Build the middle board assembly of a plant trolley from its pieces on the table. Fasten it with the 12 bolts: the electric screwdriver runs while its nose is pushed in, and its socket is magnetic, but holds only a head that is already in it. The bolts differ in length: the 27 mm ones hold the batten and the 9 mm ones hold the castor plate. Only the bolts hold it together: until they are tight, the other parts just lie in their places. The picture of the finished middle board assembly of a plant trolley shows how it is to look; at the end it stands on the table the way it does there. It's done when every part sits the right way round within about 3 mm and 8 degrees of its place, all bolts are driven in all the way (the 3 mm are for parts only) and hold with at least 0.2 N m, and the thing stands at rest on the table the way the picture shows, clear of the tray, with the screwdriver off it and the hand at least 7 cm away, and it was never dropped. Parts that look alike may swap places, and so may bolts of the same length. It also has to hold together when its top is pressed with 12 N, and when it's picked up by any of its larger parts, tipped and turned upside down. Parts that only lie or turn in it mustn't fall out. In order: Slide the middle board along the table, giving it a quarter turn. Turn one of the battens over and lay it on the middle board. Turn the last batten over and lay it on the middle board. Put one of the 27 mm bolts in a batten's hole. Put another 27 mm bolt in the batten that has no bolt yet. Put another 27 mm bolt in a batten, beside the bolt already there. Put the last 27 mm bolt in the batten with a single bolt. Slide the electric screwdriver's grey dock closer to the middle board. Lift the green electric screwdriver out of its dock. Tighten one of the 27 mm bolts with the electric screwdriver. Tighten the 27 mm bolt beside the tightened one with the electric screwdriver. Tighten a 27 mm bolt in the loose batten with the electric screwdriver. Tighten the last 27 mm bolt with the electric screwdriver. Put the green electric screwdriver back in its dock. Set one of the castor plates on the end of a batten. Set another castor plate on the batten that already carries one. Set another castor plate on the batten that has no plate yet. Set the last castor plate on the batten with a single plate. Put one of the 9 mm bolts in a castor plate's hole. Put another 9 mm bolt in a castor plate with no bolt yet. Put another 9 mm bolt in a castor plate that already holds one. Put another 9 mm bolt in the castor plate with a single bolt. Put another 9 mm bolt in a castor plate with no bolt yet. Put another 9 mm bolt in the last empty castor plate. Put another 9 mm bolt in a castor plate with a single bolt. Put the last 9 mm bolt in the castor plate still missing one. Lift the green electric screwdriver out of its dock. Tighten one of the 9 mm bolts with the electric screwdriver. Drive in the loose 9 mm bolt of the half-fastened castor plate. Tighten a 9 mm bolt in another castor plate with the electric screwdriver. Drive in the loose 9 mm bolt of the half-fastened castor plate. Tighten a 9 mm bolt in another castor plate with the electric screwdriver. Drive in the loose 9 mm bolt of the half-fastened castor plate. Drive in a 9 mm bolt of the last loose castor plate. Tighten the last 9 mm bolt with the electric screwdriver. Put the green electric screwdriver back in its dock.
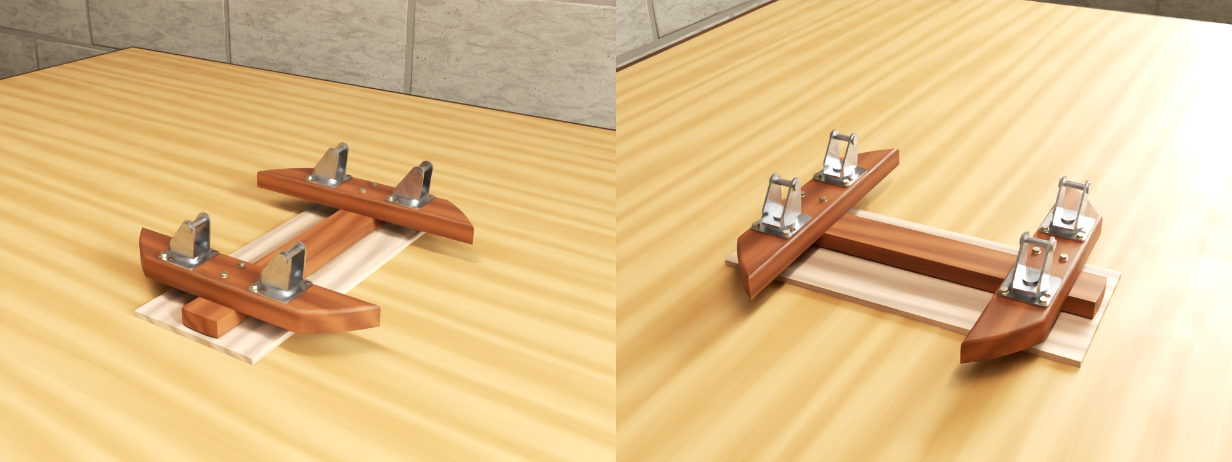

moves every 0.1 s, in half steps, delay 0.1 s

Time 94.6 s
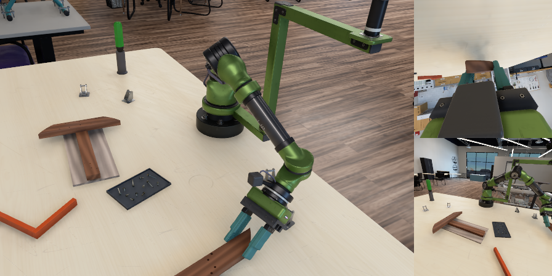C532 R520656387442565451564500423046e512579466

R484444521507514495500
R471446533512526492500
R461446548516538488500
R453446560517548483500e480474520
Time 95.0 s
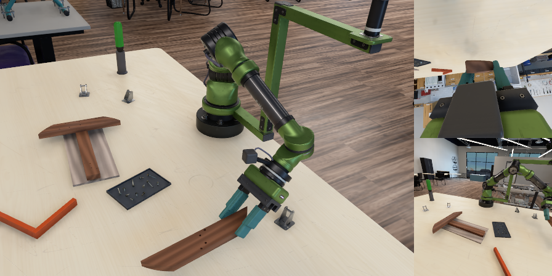C532 R515644393439571465552502415046e510571471

R445444566514560481500
R440440565506568478500
R441436555496572478500
R439436545484574478500
